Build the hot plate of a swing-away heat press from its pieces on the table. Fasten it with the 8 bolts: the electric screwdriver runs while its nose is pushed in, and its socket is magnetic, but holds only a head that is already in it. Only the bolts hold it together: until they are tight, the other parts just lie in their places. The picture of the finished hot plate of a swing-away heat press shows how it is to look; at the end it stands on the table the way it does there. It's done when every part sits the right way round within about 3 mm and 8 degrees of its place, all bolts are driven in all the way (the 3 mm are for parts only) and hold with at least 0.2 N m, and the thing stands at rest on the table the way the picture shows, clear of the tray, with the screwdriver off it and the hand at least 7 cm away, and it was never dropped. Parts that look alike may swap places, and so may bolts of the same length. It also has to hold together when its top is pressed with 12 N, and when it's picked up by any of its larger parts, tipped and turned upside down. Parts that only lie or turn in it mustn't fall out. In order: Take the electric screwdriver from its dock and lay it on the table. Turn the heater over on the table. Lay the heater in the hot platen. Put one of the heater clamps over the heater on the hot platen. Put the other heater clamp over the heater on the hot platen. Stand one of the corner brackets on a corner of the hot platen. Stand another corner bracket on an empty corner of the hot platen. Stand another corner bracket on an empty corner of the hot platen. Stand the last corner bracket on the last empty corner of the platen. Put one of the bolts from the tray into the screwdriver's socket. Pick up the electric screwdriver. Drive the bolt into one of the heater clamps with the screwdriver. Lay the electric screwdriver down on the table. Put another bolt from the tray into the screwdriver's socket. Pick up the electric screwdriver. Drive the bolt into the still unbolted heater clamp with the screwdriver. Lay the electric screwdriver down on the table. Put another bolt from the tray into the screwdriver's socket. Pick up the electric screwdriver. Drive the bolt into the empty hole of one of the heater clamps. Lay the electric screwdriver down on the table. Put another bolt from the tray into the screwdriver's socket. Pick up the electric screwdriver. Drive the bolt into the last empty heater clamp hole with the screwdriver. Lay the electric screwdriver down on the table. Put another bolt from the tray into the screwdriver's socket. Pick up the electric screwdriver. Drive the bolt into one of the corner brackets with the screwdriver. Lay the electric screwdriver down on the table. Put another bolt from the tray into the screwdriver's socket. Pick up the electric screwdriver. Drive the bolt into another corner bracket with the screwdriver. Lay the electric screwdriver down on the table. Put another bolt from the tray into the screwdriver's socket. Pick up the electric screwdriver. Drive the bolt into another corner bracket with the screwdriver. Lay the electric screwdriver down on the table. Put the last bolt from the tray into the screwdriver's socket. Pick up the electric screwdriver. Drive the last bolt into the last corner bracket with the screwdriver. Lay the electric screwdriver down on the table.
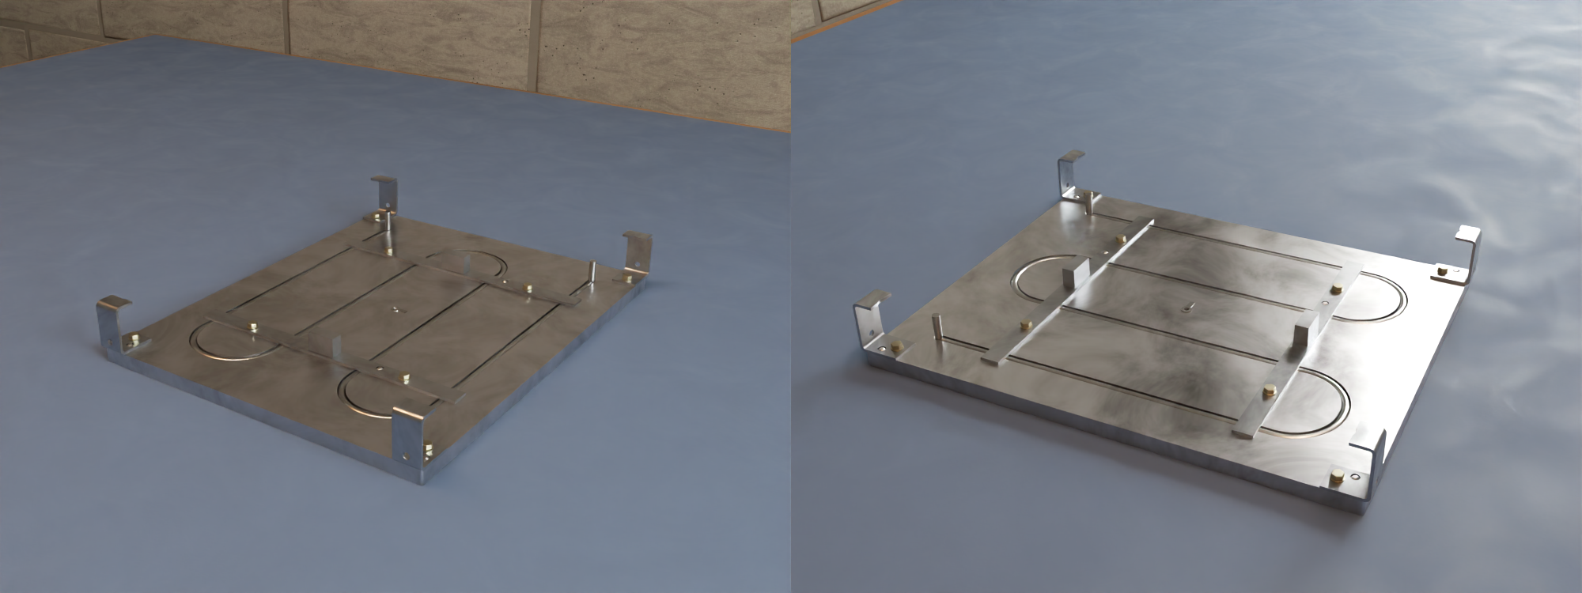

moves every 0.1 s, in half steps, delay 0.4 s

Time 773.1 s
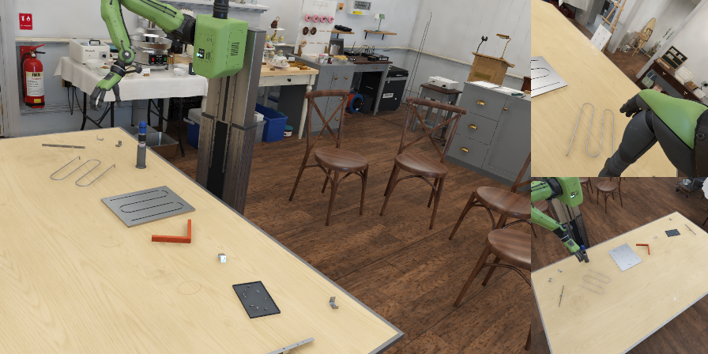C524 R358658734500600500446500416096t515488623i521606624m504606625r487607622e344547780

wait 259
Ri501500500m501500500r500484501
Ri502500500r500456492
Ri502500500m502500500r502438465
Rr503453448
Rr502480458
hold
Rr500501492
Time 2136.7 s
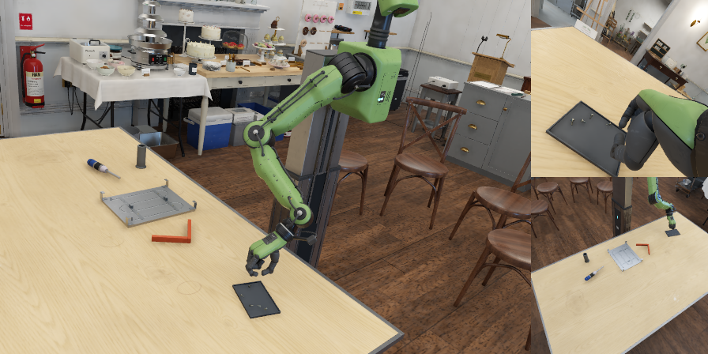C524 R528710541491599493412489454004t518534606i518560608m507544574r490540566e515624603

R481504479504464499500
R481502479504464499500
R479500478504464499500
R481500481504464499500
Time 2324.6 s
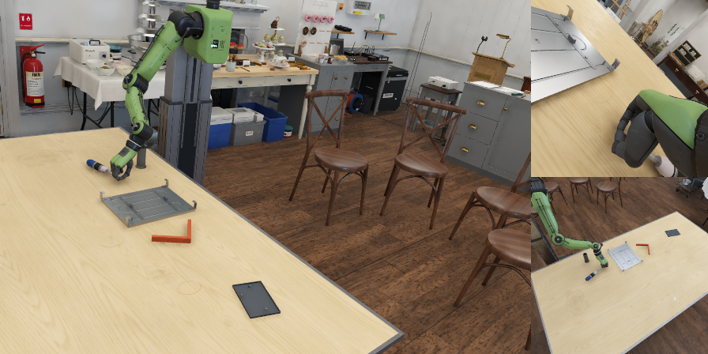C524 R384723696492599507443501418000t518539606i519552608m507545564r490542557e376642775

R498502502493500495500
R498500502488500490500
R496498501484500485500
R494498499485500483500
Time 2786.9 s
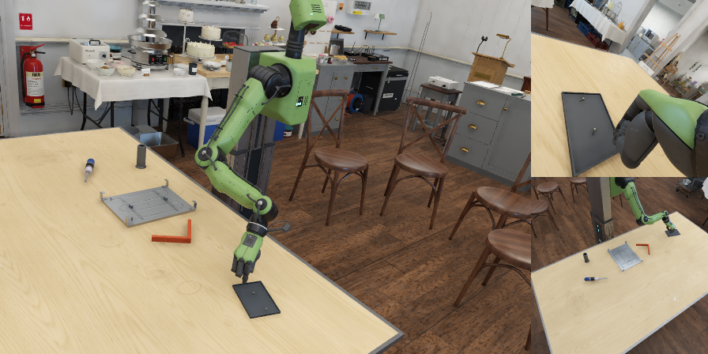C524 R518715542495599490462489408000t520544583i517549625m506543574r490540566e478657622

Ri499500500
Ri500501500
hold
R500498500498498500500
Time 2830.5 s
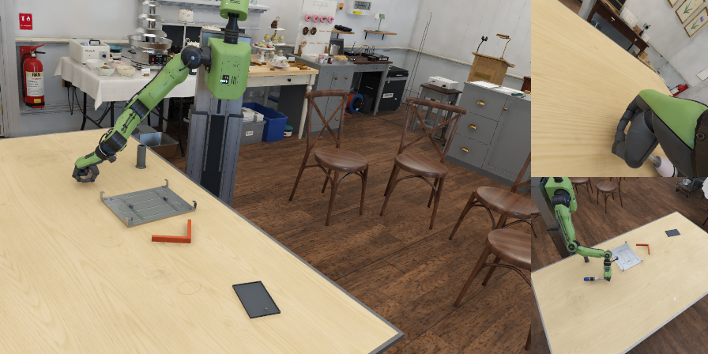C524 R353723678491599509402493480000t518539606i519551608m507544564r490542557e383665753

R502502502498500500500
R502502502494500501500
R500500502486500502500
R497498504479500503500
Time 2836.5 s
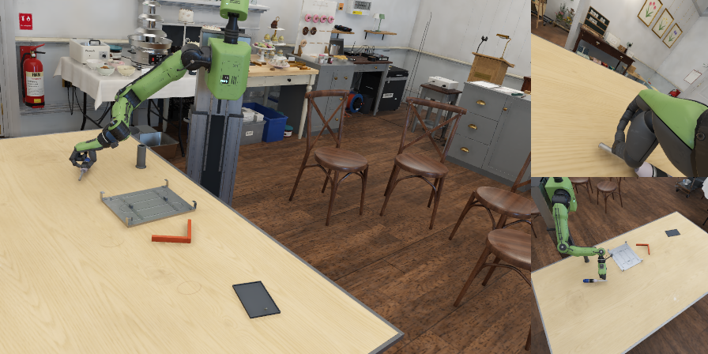C524 R346710683477597491404476484000t518539606i519551608m507544564r490542557e370657765

hold
hold
R500500498
R498504489504500499500
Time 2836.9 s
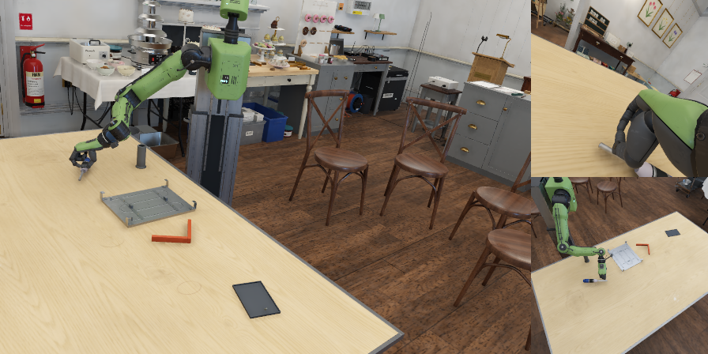C524 R346710683477597491404476484000t517538606i519551608m507544564r490542557e370657765

R497508479511502496500
R503518468518502491500
R509526461523500486500
R511534471521502485500
R509536485516502489500t500503499
R505534495508500491500
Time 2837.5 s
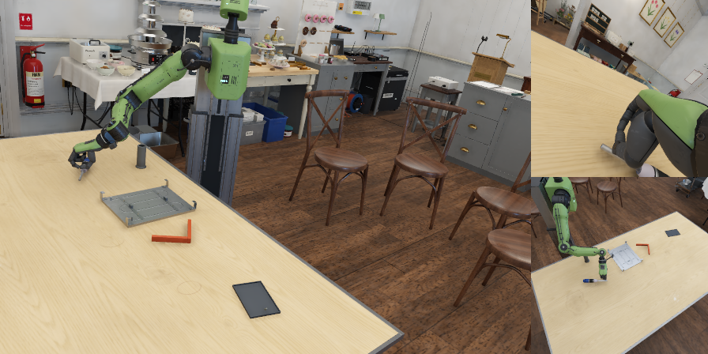C524 R346711681479598495404478484000t517538606i519551608m507544564r490542557e372659762

R503526496
R500520502498500498500
R497512506
R497506506
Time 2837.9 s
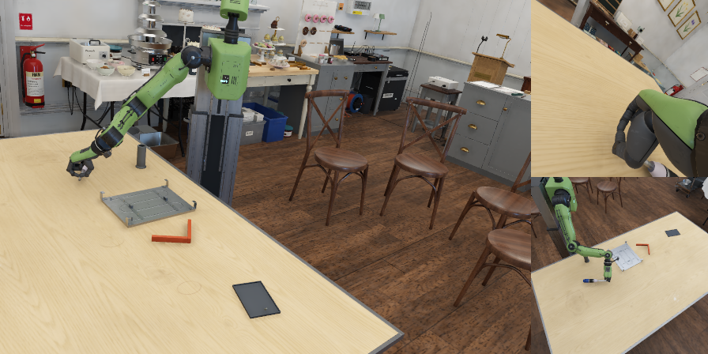C524 R348718676489599509402490483000t517538606i519551608m507544564r490542557e381663750

R500502502
hold
hold
hold
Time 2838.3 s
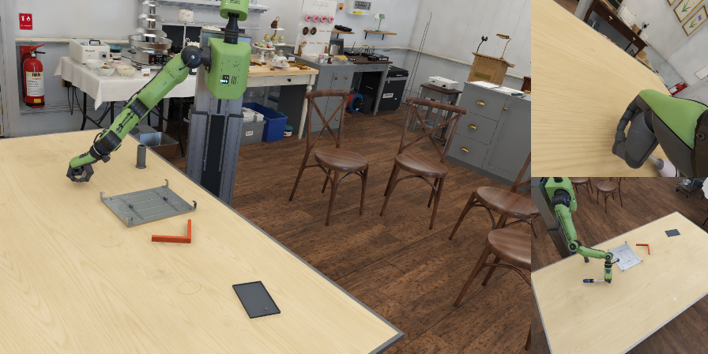C524 R348722676491599509402493482000t517539606i519551608m507544564r490542557e383664749

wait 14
R500500502
R499500506
R498500510500500502500t501503500
R498498510
R498498510500500502500
R499500508t501502499
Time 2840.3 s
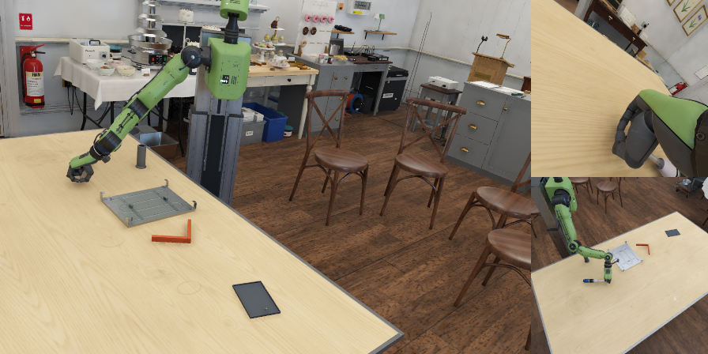C524 R348722676491599509402493482000t517539606i519551608m507544564r490542557e383664750

R499500506
R499500506
R499500506500500500500
R501502506
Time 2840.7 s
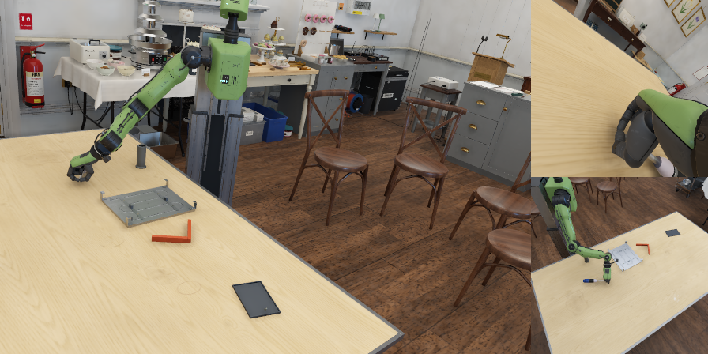C524 R347722678489599509402491482000t517539607i519551608m507544564r490542557e382664752

R501502504t499503499
R501504504
hold
R500504502
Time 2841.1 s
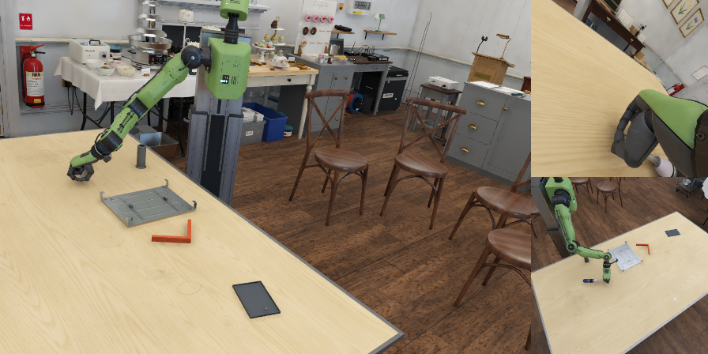C524 R347722679489599509402491483000t519539606i519551608m507544564r490542557e381664753

hold
R502502502496500501500
R502502502489498502500
R500500502483498503500
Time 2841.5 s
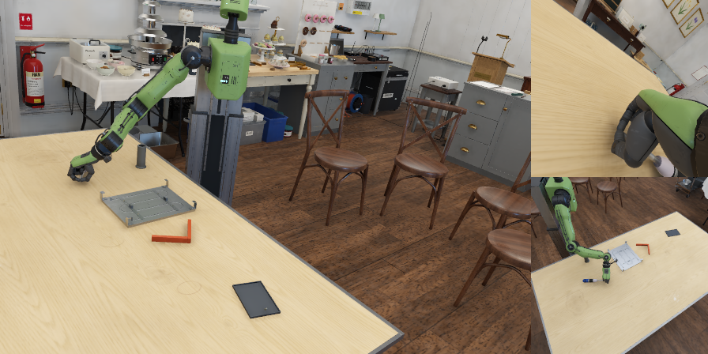C524 R347723680489599509402491483000t518539606i519551608m507544564r490542557e381664753

R501498504479500503500
R503498505478500500500
R507498505480500501500
R508498503486500500500
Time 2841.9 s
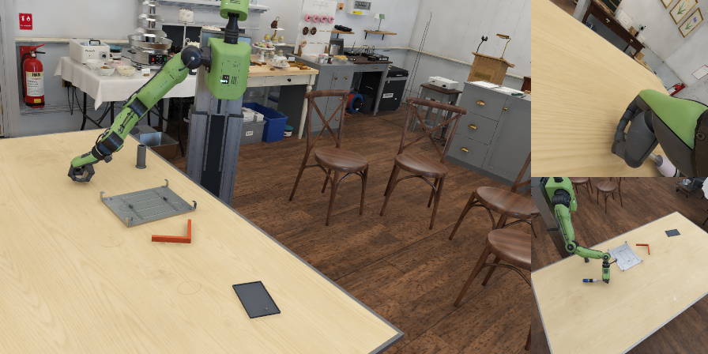C524 R347723680488599506402489482000t518539606i519551607m507544564r490542557e380664755

R510500504492500499500
R510500504
R510500504
R510500504
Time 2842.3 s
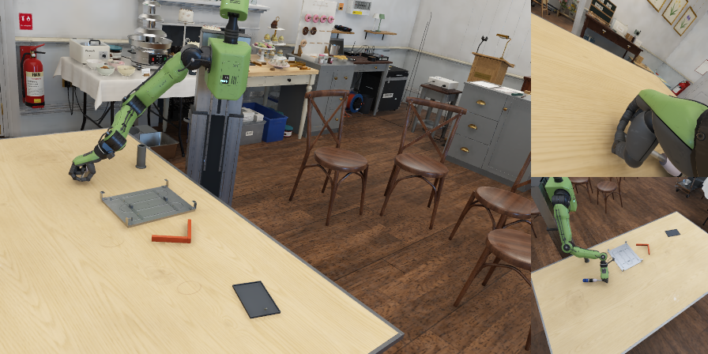C524 R348723680487599491402486484000t518539606i519551607m507544564r490542557e377663761

R510500502500500498500
R510502504
R510502504
R508500503
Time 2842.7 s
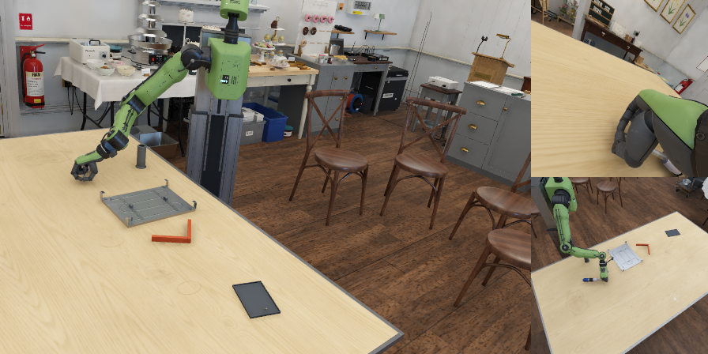C524 R350723681488598488402486484000t518539606i519551607m507544564r490542557e376663763

R506500503
hold
hold
hold
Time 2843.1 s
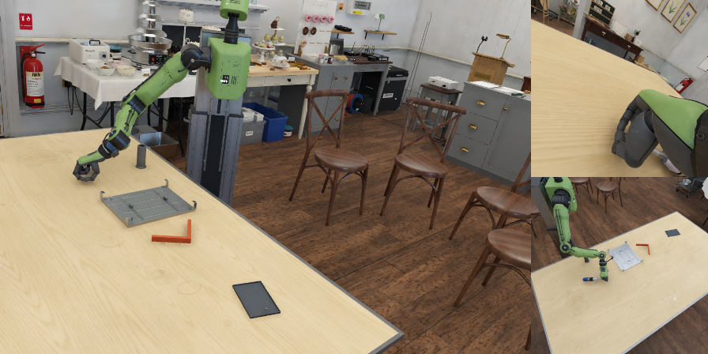C524 R351723681489599488402487484000t518539606i519551607m507544564r490542557e377664764

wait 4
R502500498502500500500
R503500494504500499500
R501500492504500499500
R501500492504500501500
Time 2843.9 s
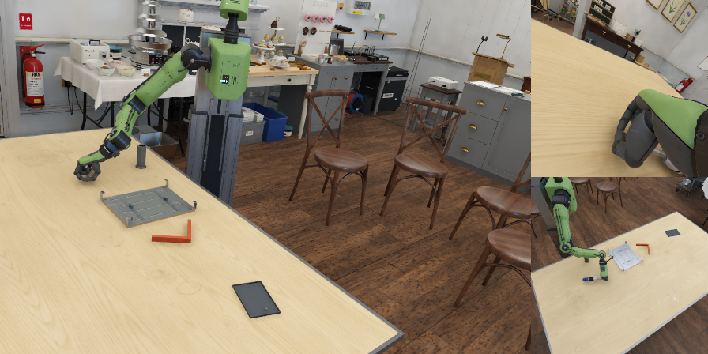C524 R352723681489599488402487484000t518539607i519551607m507544564r490542557e377664764

R501498494
R500498498502500500500
hold
hold
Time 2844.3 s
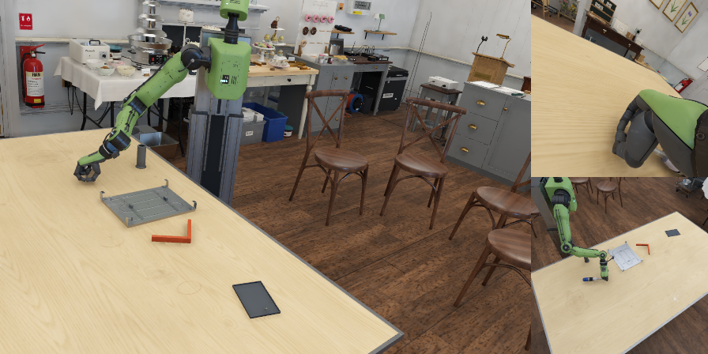C524 R352723681489599491402488484000t517539606i519551608m507544564r490542557e378665763

hold
Ri501497498
Rt500501499i500499499
Rt500499500i500501500
Rt500498500i499502500
Rt500496500i499504500
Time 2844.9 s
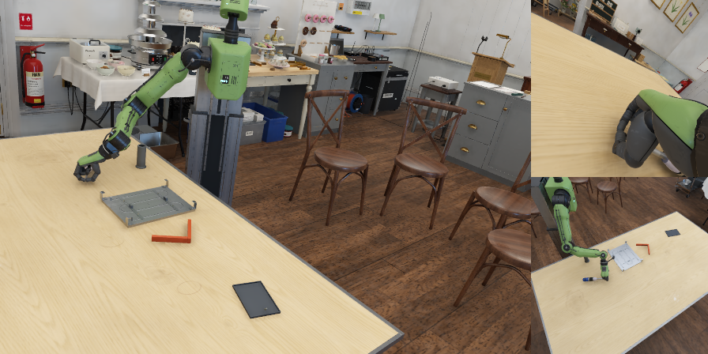C524 R352723680489599492402488484000t517539606i519551608m507544564r490542557e378665762

Rt500495500i499505500
Ri499507500m500500502r500499504
Rt501498500m500499507r500498506
Rr500498506
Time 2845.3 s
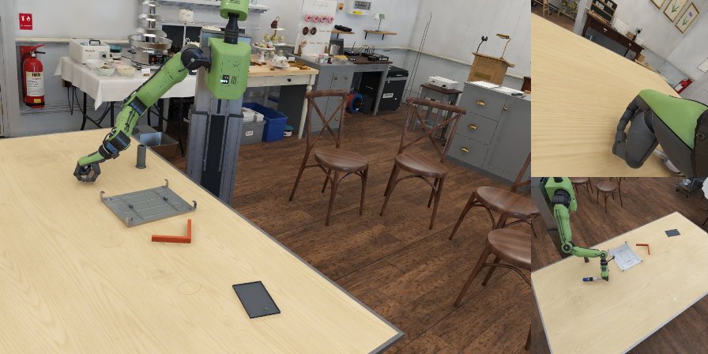C524 R353723680489599492402488484000t517538606i519552608m507544564r490542557e378665762

Rm499500506r500499505
Rm499500502
Rm500500502
Rm500500502r500500501
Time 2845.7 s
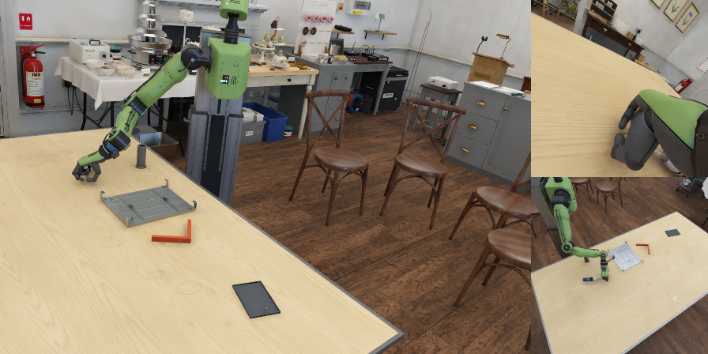C524 R353723680489599492402488484003t517534606i518560608m507544567r490541561e378665762

hold
Rm500501501
hold
R500498500
R500490502500500502500
R499480504499500504500
R499468508499500506500
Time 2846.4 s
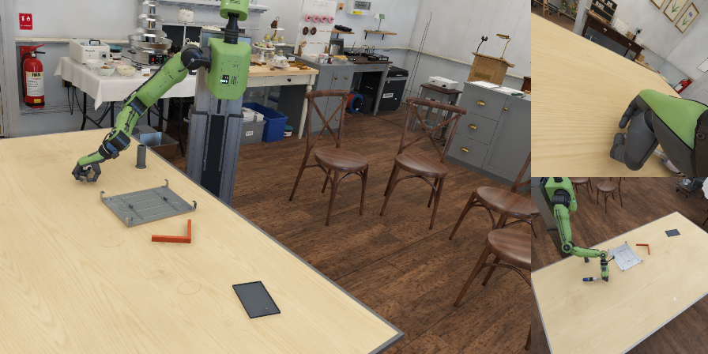C524 R352723680489599492402488484004t518533606i518561608m506543574r490540566e378665762

R500458512501502508500
R499458520500502510500
R496462524500502510500
R496472522501502508500
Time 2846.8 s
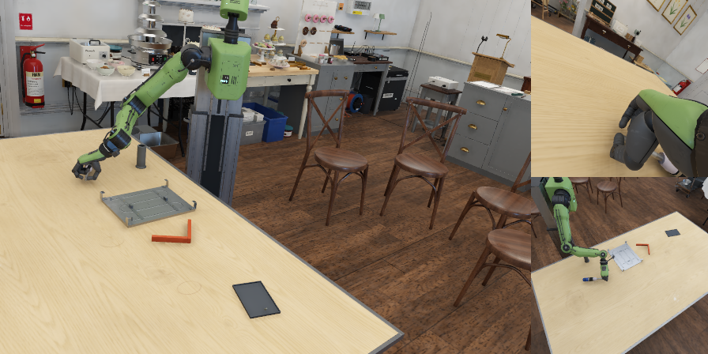C524 R352720681487599491402486484004t518533606i518561608m506544574r490540566e377664762

R496480513499502506500
R499490508
R500496502
hold
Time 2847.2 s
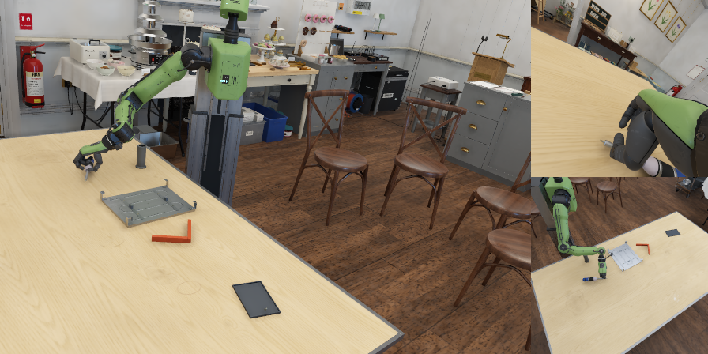C524 R351712685481598492403479485004t518533606i518561608m506544574r490540566e373660765

hold
hold
hold
hold
hold
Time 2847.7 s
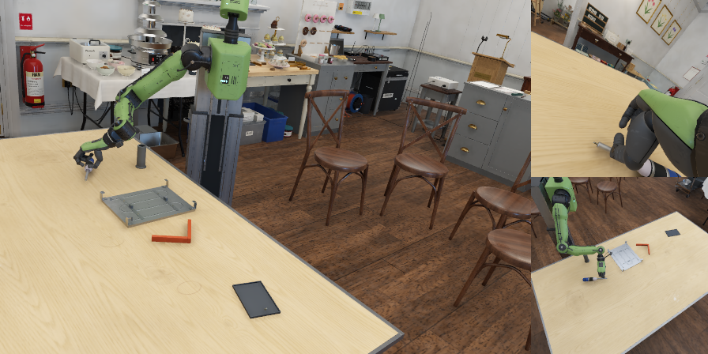C524 R351710686479597491404478486004t518533606i518561608m506544574r490540566e371658766

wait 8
R500498500
R500494500
R500494500500500502500
hold
hold
hold
hold
hold
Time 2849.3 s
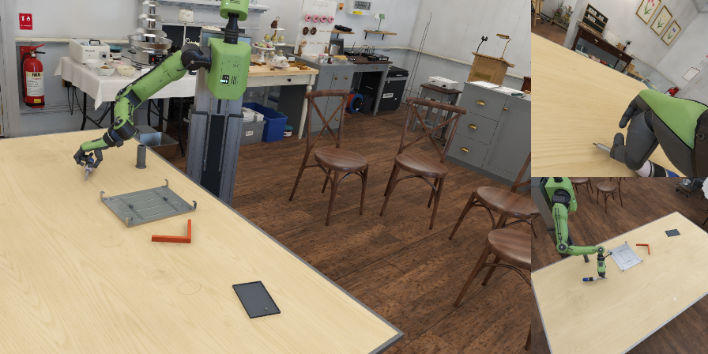C524 R351710686478597491404477486004t518533606i518561608m506544574r490540566e371658766

Rt500500501i500500501
Rt500495506i499507509m499500508
Rt500480517i499522517m498509529
Rt501464517i502536515m498534546
Rt499465510i504535506m500557540
Rt498476501i506518500m502547520
Rt497488498i505508498m502530503
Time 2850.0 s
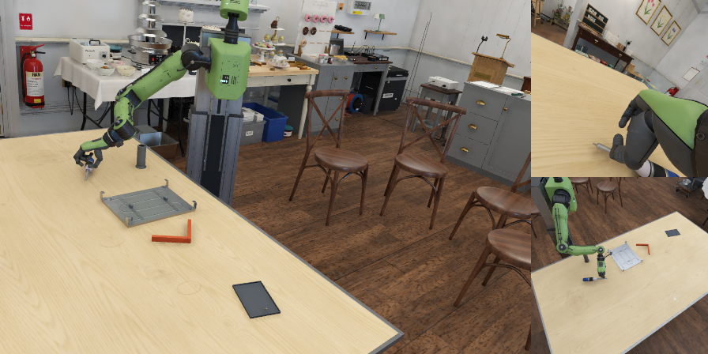C524 R351710686478597491404477486009t518530610i517566614m506543579r490540566e370658766

Ri503503499m501513499
Rm500507500
hold
hold
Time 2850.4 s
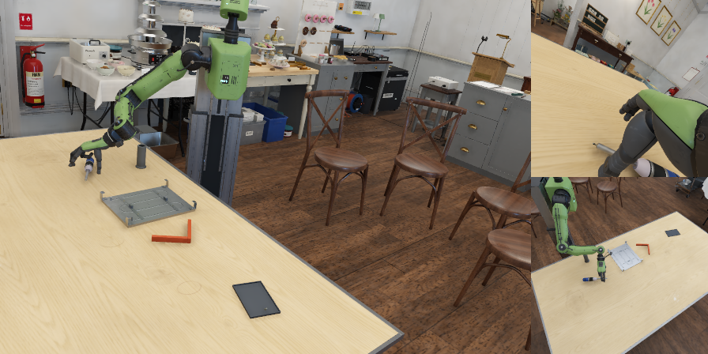C524 R351710686478597491404477486094t517492624i522603625m506597626r490540566e370658766

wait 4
R500498500
R500490500
R500474500e500474500
R500458500e502454500
R500444500e502440500
